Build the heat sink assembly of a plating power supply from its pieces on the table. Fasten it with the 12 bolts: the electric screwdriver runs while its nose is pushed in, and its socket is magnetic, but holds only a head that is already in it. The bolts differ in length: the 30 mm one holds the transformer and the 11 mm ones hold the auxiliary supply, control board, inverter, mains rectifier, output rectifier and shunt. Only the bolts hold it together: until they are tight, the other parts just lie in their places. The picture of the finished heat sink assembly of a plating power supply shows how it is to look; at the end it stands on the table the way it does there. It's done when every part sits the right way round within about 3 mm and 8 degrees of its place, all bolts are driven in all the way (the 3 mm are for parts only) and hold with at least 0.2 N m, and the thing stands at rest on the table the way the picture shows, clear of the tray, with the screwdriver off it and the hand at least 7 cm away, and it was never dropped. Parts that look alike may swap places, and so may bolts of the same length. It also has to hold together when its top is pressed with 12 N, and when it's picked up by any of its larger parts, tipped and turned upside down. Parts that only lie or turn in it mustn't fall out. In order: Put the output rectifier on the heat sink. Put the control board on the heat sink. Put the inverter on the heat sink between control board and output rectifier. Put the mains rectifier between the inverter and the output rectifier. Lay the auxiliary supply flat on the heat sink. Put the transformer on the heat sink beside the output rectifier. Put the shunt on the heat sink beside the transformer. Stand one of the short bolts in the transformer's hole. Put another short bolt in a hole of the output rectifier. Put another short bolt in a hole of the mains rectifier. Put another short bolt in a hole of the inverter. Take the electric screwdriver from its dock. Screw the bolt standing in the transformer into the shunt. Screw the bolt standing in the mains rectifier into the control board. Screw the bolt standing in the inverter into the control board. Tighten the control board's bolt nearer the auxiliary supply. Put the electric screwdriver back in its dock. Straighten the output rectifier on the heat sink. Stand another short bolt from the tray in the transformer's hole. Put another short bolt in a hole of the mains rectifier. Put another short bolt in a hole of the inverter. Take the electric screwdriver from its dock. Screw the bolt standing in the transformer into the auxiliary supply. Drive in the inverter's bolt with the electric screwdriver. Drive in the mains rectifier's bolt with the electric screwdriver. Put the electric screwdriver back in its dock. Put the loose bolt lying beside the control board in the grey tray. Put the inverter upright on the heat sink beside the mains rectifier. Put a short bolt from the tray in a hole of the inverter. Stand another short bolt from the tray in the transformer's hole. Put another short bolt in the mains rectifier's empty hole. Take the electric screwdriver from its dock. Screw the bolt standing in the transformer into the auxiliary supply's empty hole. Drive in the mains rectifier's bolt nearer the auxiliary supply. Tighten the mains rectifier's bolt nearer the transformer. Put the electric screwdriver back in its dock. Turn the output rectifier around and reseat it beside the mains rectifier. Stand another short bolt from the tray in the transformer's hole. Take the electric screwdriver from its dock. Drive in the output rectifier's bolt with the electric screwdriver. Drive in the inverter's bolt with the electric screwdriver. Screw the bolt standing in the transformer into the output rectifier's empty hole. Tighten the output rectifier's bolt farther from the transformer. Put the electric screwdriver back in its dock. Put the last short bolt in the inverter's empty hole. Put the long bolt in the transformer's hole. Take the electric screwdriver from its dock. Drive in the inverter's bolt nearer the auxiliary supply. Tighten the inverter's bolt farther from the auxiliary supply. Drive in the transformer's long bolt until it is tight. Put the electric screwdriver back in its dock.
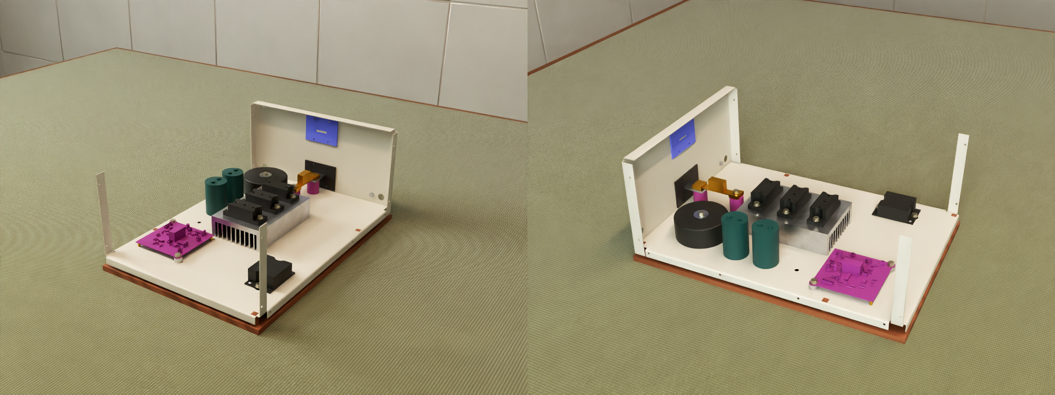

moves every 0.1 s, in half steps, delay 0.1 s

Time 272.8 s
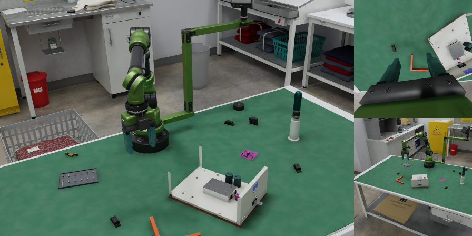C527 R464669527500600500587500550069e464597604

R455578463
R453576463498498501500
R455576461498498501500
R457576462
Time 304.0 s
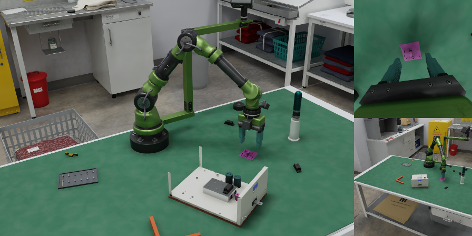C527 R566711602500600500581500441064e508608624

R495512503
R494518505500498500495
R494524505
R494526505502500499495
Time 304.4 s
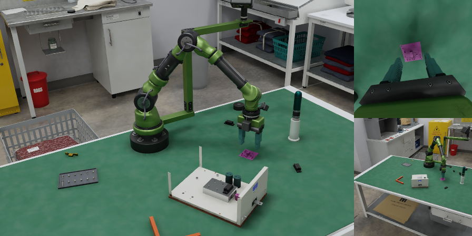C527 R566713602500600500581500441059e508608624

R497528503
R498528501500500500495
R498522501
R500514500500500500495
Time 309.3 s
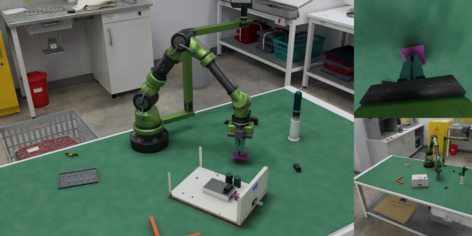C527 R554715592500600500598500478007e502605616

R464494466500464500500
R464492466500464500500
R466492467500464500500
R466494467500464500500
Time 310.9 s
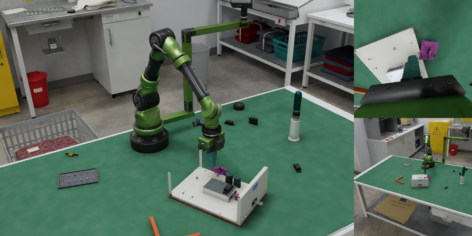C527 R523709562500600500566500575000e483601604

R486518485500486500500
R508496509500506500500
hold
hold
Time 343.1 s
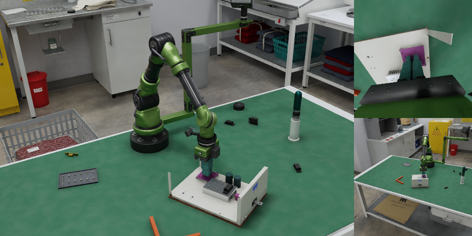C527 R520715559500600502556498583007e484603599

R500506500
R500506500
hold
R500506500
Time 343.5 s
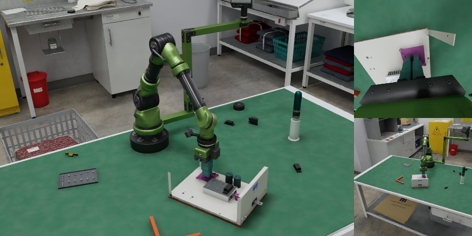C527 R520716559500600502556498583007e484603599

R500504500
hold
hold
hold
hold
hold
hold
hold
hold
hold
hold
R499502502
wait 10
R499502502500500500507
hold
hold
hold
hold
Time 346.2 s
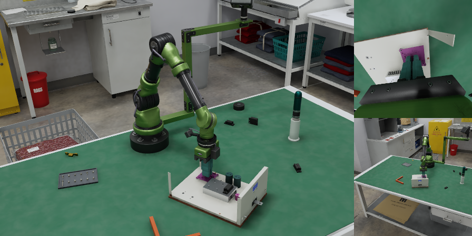C527 R520716559500600502556498583011e484603599

R500502500
hold
R500496500
R501488498
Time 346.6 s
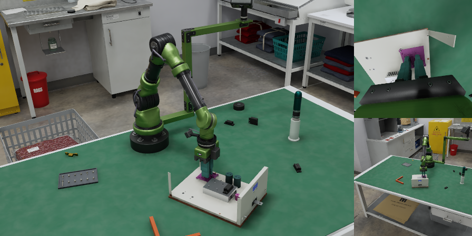C527 R520717559500600502556498583014e484603598

R501480498
R501470498
R500470500
R500476500500500500526
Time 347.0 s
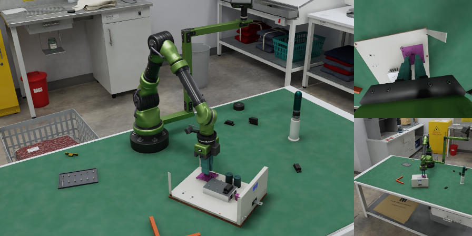C527 R520712559501600502556498583014e483602600

R500486500
R500494500
hold
hold
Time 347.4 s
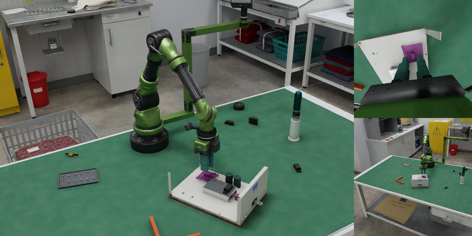C527 R520709559500600502556498583031e481601602

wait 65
R500500500500500500505
R510498503500504500500
R525496506500508500500
R550492509498514499500
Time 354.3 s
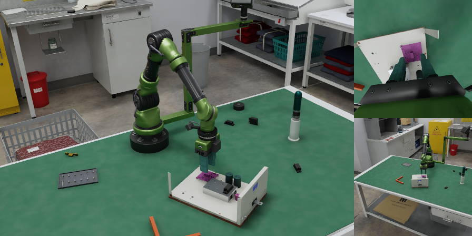C527 R521709559501600502558498582040e482601602

R572490511494520498509
R585490515494526498500
R593492517495528496514
R599494517495530496500
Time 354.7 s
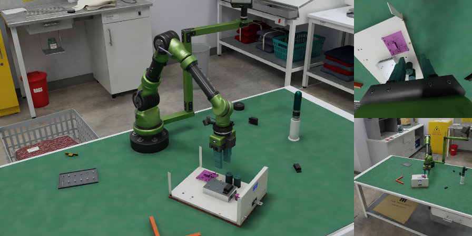C527 R537707562501600498570500571040e488603603

R601492518493530496518
R604494517493530496500
R603498518493530496506
R601500518493530496500
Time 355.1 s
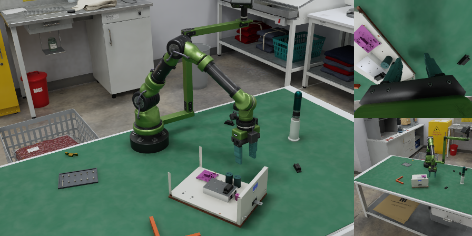C527 R559706566503600493584501554064e499608604

R599500517493530496500
R599502517495530496500
R601508518495528496500
R602514516493528496500
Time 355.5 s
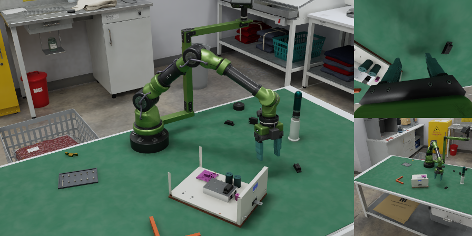C527 R580706570503599488594501534064e513617607

R603518512492530498500
R593518511493528496500
R580518512495522496500
R562514508497516497500
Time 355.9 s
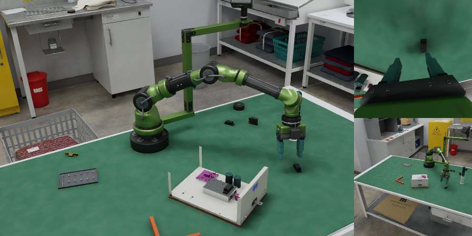C527 R601709573501599483599501513064e528635610

R540510506497512497500
R522504503
hold
R502500499
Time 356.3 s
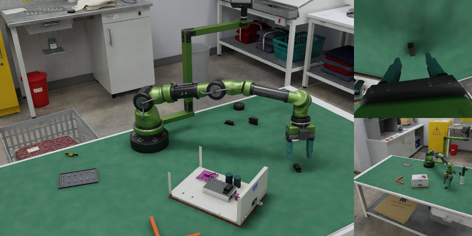C527 R608712574501598481600500506064e534652610

R500498500500500500500
hold
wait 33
R500502500500500500494
R500504500
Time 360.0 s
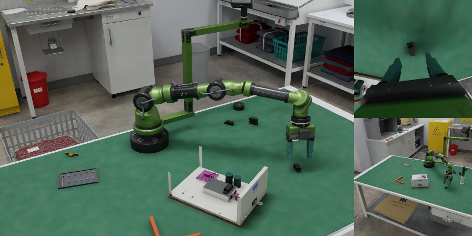C527 R608711574501598481600500506064e534653610

R498510499
R498516499498498499495
R496522499498498499495
R496528501500498500495
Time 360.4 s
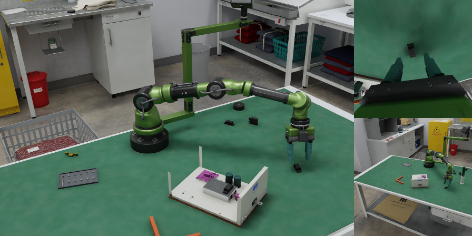C527 R608714574502598481600500507053e534652610

R496532499500498500495
R498530499500500500495
R498524499500500500495
R500516500500500500495
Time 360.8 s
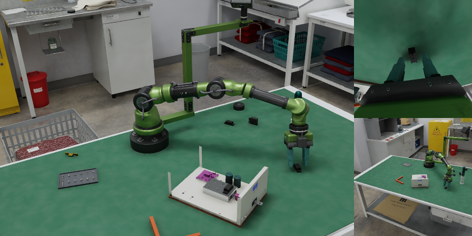C527 R607720574501598481600500507043e534651610

R500510500498500499495
R500504500500500500495
R500500500500500500495
R500500500500500500495
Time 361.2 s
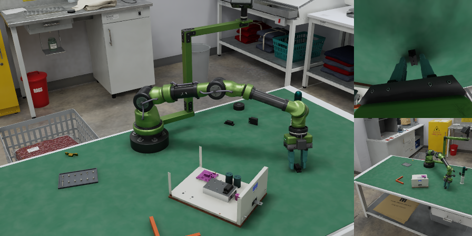C527 R607722574502598481600500508033e534652610

hold
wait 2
R502500499
hold
R502500501
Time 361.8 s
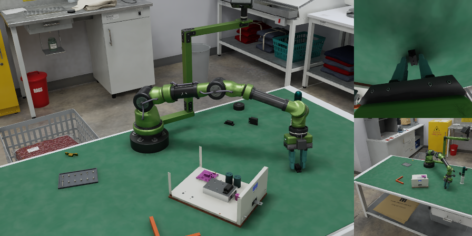C527 R607722574502598480600500508031e534652610

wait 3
R500500500500500500495
hold
R500500500500500500495
hold
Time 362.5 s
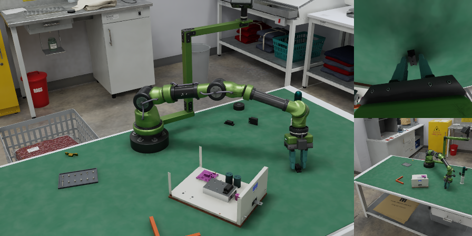C527 R608722574502598480600500508031e535653610

hold
R500500500500500500495
hold
R500500500500500500495
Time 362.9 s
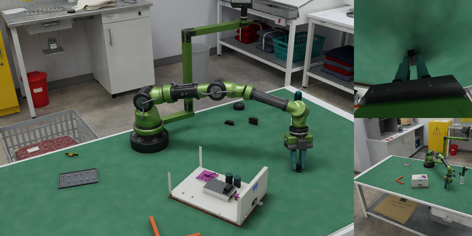C527 R608722574502598480600500508021e535653610

hold
R500500500500500500495
hold
R500500500500500500495
R500500500500500500504
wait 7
R500498500
R501492498
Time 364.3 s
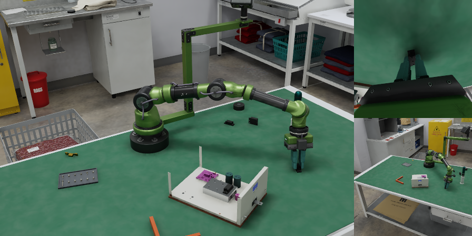C527 R608722574502598480600500508016e535653610

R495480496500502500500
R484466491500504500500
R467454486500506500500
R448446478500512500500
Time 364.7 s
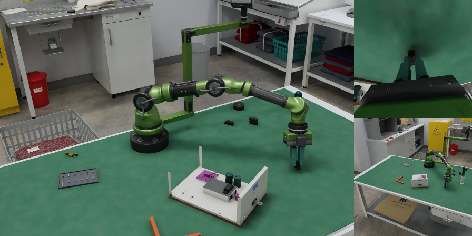C527 R605717573501598480600500506016e533649610

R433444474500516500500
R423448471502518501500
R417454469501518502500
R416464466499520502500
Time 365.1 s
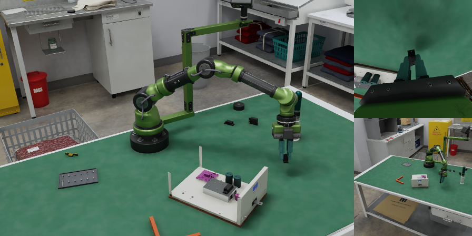C527 R591705567500598481600499494017e525630610

R414476466500520500500
R410486465500520500500
R407492464501520502500
R407496464501522502500
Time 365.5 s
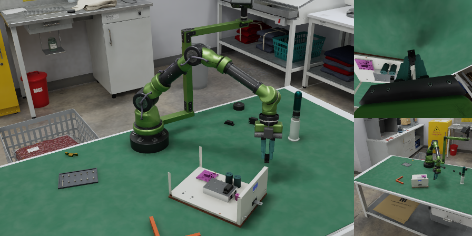C527 R572701560497598481598499480017e514617610

R405500461500522500500
R407502464500522500500
R408506464502522501500
R408510466501522502500
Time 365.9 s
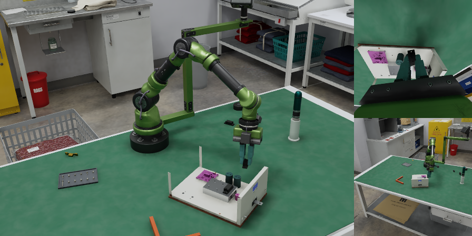C527 R552701552494598482593499464016e505610609

R406512465499522502500
R407512464500522500500
R414514466500520500500
R429516472500516500500
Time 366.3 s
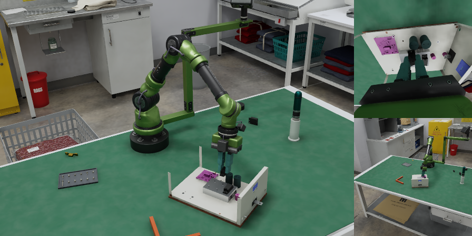C527 R532703544491598484586500449016e499606607

R451522483500510500500
R472526489500506500500
R489524495
R496518499
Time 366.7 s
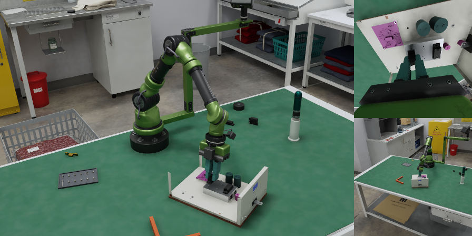C527 R523708541490598485582500443016e496606604

R500510500
hold
hold
R500500500
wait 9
R500502500
R501504498499502502500
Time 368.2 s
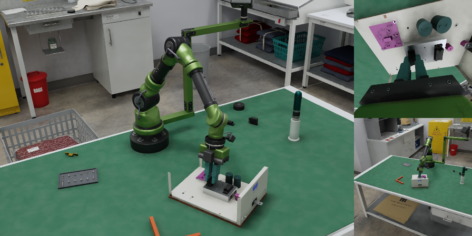C527 R523710541490598484583500444016e497607603

hold
hold
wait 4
R502500501
hold
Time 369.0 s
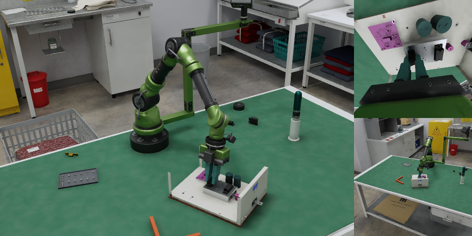C527 R523711541489598484582500443016e498608603

R502500501
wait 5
R500502500
hold
R500504500
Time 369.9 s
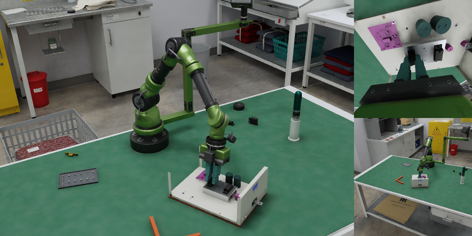C527 R523711541489598484582500443016e498608603

hold
R500502500
R500502500
hold
hold
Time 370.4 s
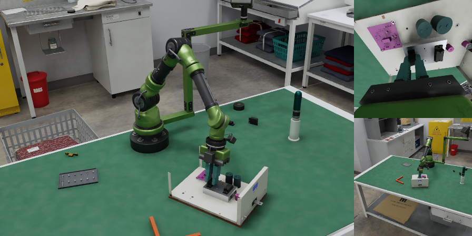C527 R523711541489598484582500443016e498608603

R500502500
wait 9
R500502500500500500509
hold
R500502500501500498515
R500502500500500500505
hold
R500500500500500500497
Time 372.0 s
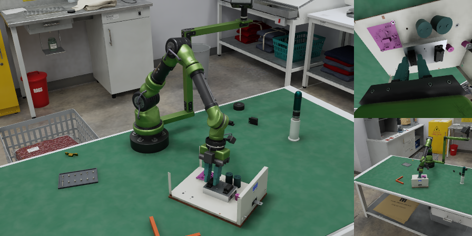C527 R523712541489598484582500443031e498608603

hold
hold
R500496500
R500490500
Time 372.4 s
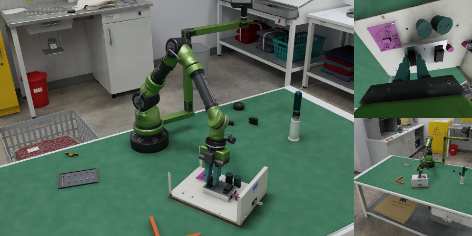C527 R523712541489598484582500443021e498608603

R501482498500500500497
R501472498
R498470499
R500474500500500500496
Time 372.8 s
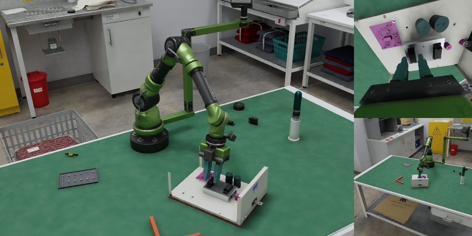C527 R523708541489598484582500443028e497607604

R500486500500500500515
R500494500
hold
hold
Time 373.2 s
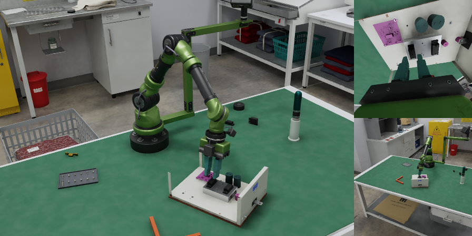C527 R523704541489598484582500443024e495605605

hold
hold
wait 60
R501500502
R502500513502496501500
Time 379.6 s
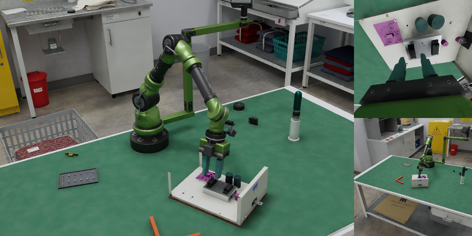C527 R523704541489598484582500443040e495605605

R506500529502490501506
R513502554502482501500
R519504575504474501500
R521504590504468501500
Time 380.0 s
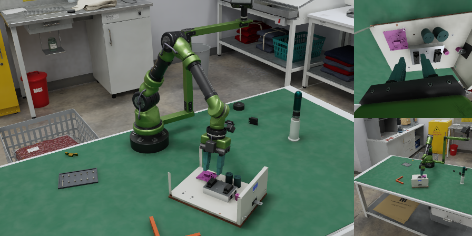C527 R525705549490598485587501451041e494604608

R523506599504466499505
R524506601504466499500
R526506600506468502500
R529506598506470502500
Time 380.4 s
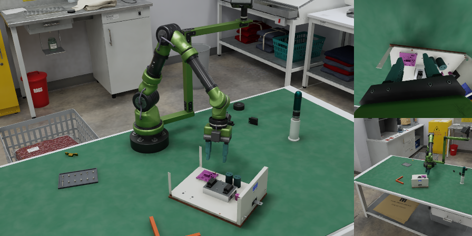C527 R530706570494599485597502474051e489599616

R531506599504472501506
R531504597504472501500
R530504595506472502500
R533506593506470500500
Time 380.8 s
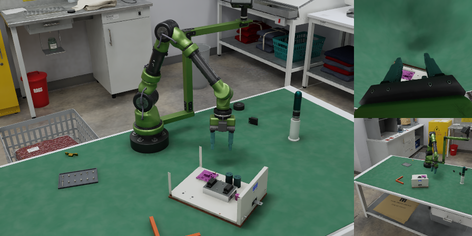C527 R536707591496599487600504495057e488597623

R534508594506466500507
R533508593506464502500
R529506592506464502500
R524506595506464500500
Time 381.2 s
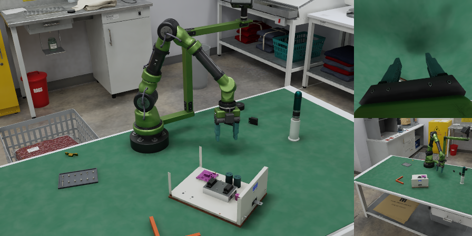C527 R543708611498599490598504521064e489597626

R519506598506462500500e508504507
R512508598506462500500e511504499
R508506598506464502500
R507506602504466501500e517508505
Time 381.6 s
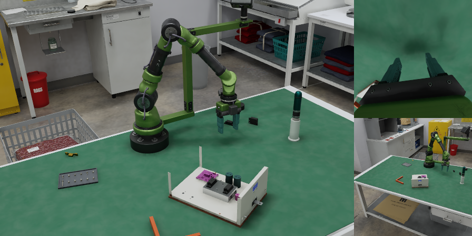C527 R547710632500600494588503547064e491598628

R510504605504466499500
R515506603506468500500e534516500
R518506601506468502500e543522496
R518506593506468502500
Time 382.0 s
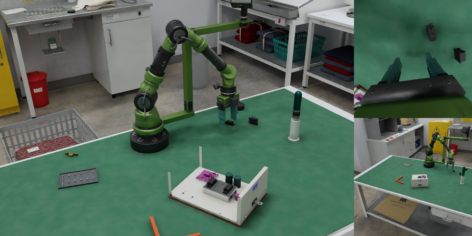C527 R549711654500600497574502567064e497601630

R518506585504470499500e543526503
R515506563504478499500
R509504538504488501500e524516497
R504500520502494501500
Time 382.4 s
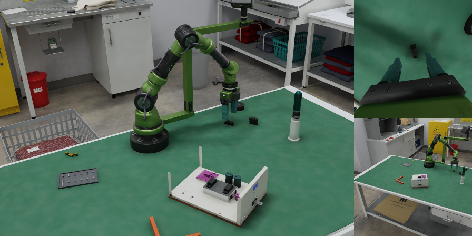C527 R552712669500600500560500580064e506606630

hold
hold
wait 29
R500502500500500500494
R500506500
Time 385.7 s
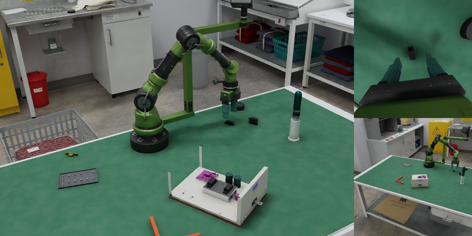C527 R553712671500600500559500581064e507607630

R499510498
R499516496500498500500
R499524496
R499528498501498498495e517514491
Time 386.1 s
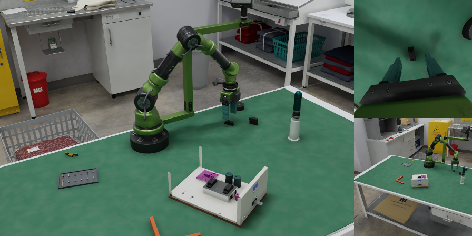C527 R553714671500600500558500581058e508608630

R497528497e521518485
R499528498500500500495
R501524498
R501516498498500499495
